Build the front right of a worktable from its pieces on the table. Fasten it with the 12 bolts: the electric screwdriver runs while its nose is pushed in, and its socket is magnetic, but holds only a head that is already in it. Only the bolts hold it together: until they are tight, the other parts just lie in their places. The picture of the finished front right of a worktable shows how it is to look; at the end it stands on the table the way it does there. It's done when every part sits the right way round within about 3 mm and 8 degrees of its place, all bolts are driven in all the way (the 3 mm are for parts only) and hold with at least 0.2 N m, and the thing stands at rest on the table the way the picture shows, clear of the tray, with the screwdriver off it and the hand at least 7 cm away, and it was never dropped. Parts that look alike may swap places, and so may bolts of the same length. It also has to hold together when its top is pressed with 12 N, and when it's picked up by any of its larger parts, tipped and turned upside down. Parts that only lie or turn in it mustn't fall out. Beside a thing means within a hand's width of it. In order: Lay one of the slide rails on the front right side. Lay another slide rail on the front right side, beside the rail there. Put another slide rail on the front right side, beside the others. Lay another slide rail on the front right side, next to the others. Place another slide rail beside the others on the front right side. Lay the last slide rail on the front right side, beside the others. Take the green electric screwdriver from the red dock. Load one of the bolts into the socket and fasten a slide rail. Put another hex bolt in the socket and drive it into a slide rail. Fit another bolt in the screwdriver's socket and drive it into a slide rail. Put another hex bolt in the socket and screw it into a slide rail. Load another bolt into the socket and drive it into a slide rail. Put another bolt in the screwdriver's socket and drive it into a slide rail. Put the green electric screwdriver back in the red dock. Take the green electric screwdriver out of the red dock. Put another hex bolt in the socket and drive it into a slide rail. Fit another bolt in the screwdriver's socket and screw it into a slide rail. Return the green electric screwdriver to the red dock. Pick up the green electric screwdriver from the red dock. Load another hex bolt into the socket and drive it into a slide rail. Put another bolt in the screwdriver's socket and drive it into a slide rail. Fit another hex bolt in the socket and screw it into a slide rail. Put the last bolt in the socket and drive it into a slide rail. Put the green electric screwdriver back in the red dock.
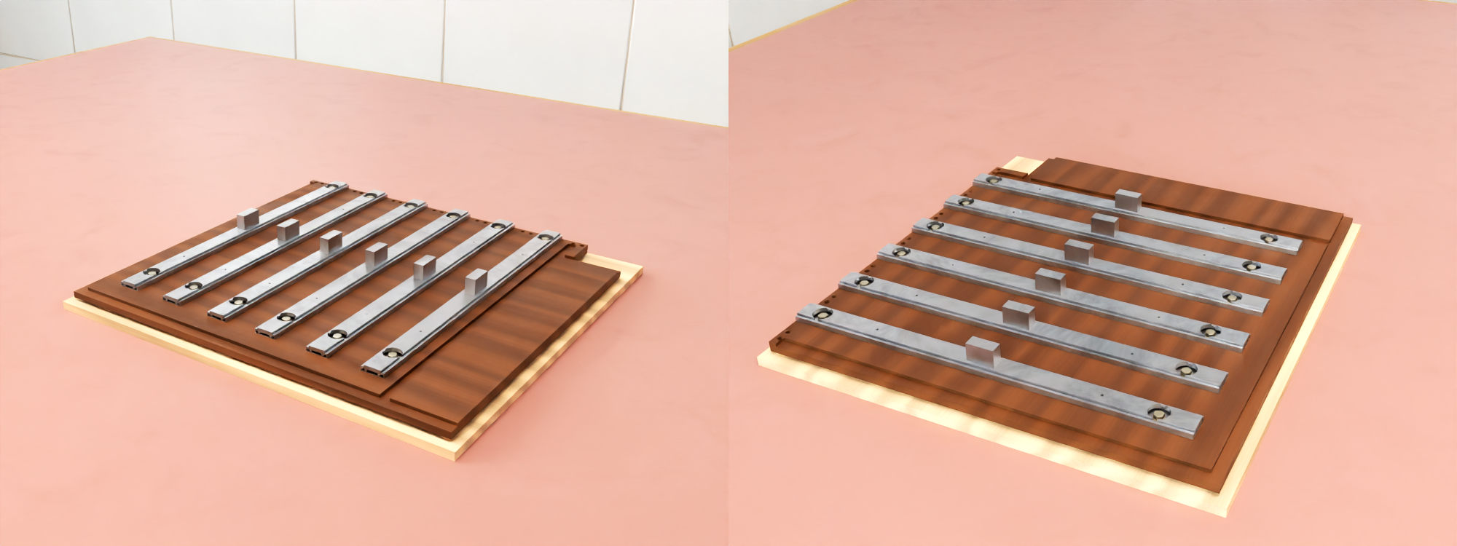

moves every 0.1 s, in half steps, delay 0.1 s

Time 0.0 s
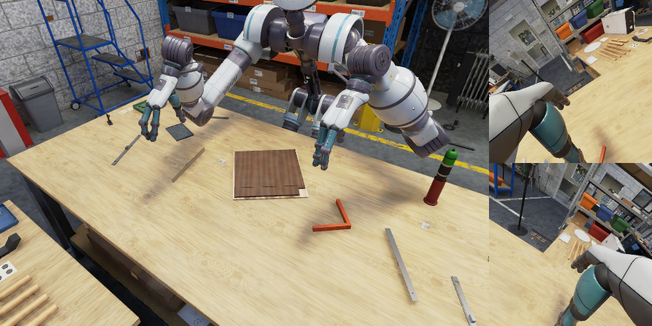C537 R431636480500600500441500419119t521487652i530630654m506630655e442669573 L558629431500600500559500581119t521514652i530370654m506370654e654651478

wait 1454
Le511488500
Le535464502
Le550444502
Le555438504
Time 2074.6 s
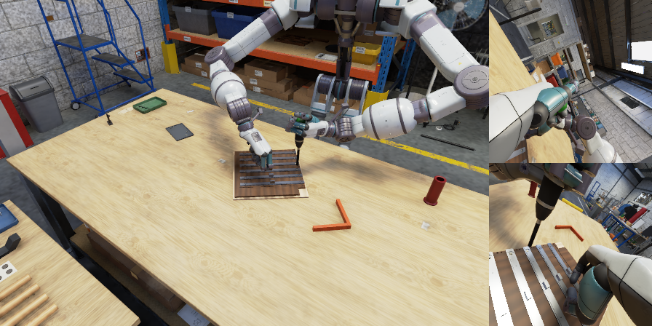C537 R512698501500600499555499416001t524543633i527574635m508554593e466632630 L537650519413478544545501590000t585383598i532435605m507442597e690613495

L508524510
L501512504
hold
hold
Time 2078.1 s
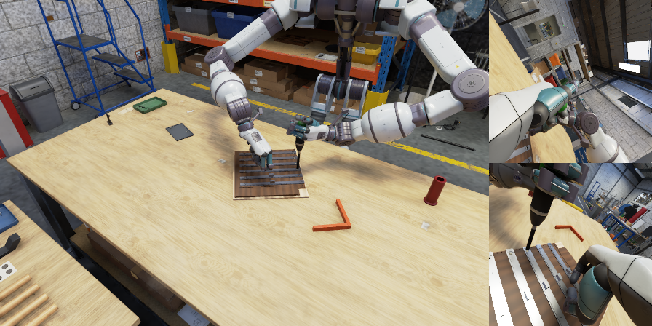C537 R512698501500600499555499416001t524543633i527574635m508554593e466632630 L538655521413478544544504589000t585383598i532435605m507442597e689617496

hold
L500502498
Le495496497
hold
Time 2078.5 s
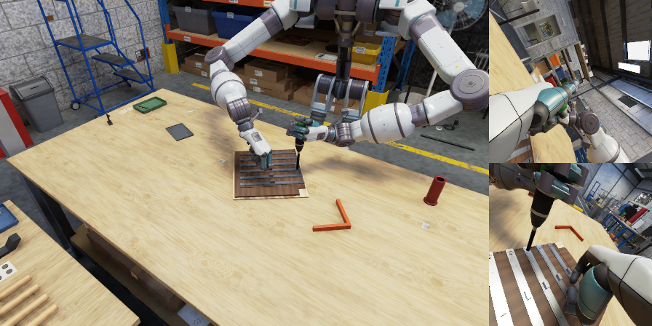C537 R512698501500600499555499416001t524543633i527574635m508554593e466632630 L538656520413478544544504589000t585383598i532435605m507442597e689617496

L498500500
L500502500
L500502500
L500502500
L500504500
L500506500
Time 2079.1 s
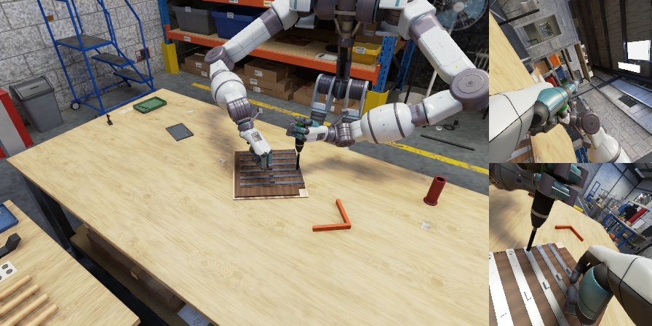C537 R512698501500600499555499416001t524543633i527574635m508554593e466632630 L538656520413479544544505589000t585383598i532435605m507442597e688616496

L500506500
hold
hold
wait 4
L502504500500500502500
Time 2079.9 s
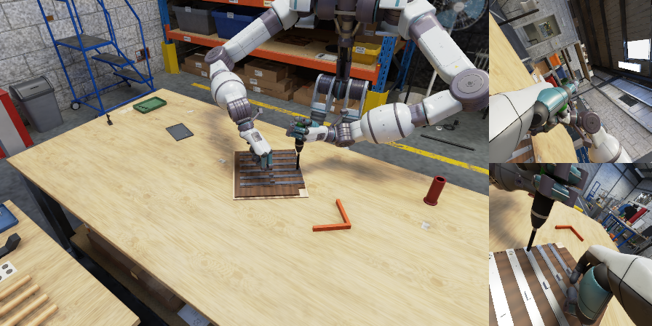C537 R512698501500600499555499416001t524543633i527574635m508554593e466633630 L538656521413479545545505589000t585383598i532435605m507442597e688616496

hold
hold
hold
hold
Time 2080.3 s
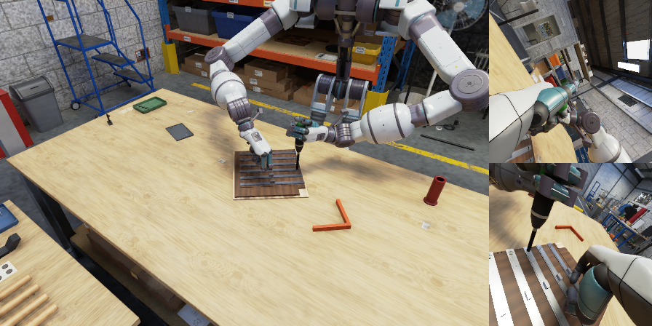C537 R512698501500600499555499416001t524543633i527574635m508554593e466632630 L538656521413479545545505589000t585383598i532435605m507442597e688617496

hold
Lm500500496
hold
hold
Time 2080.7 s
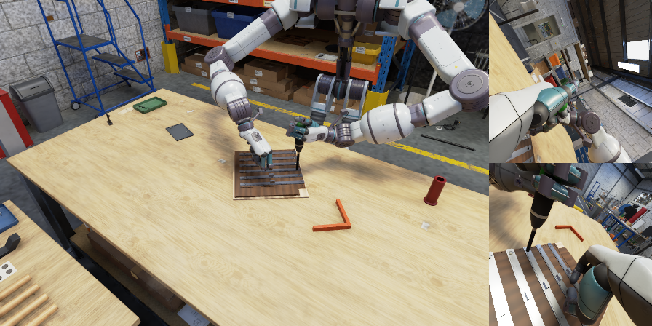C537 R512698501500600499555499416001t524543633i527574635m508554593e466632630 L538656521413479545545505589000t585383598i532435605m507442597e688617496

Li500501497m500500496
hold
hold
hold
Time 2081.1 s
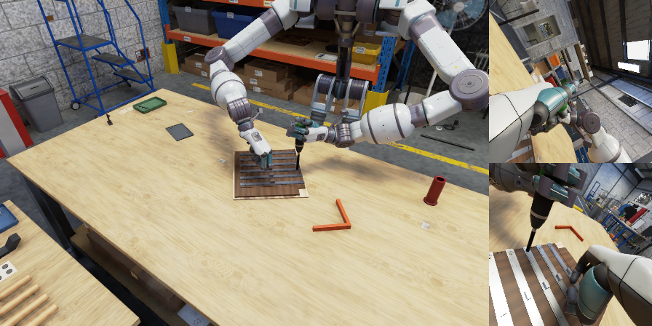C537 R512698501500600499555499416001t524543633i527574635m508554593e466632630 L538657520413479544544505589000t585383598i532436605m507443596e688617496

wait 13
L498502500
L497502503
L497504503m500500496
L498506502
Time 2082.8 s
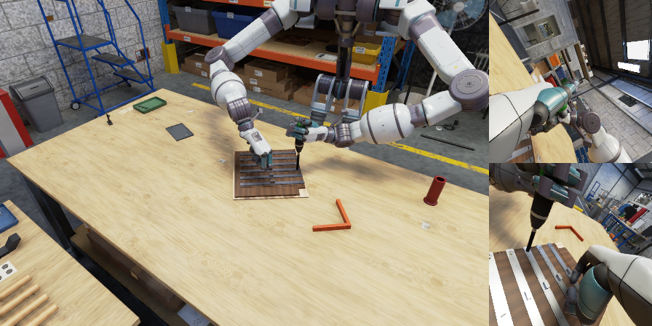C537 R512698501500600499555499416001t524543633i527574635m508554593e466632630 L538657521413479544544505589000t585383598i532436605m507443596e688617496

L500504500
L503498497
L503496495
L502500498
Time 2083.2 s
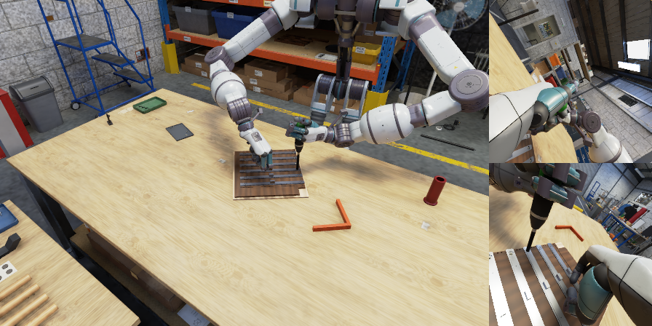C537 R512698501500600499555499416001t524543633i527574635m508554593e466632630 L537657521413479544544505589000t585383598i532436605m507443596e688617496

Lm500500496
L502502500
hold
hold
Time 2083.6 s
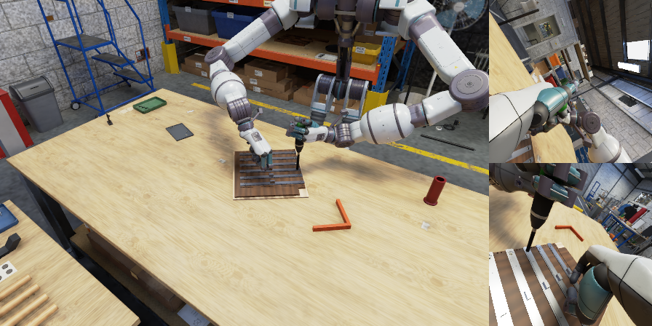C537 R512698501500600499555499416001t524543633i527574635m508554593e466632630 L538657520413479544544505589000t585383598i532436605m507443596e688617496

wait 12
L500502500
L500504500
L498506502
L498508502
L498508502
